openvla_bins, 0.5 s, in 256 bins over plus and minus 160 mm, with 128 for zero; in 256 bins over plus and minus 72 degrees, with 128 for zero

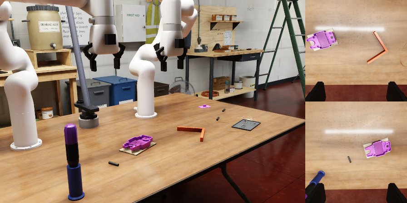R -174 -128 1059, 1 97 24, 78 -16 60, 89. L 83 -145 1214, 2 97 24, 77 -17 62, 89. Camera 472, -2 -97 -24

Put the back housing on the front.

89 148 65 129 178 140 195 183 127 181 128 119 126 152
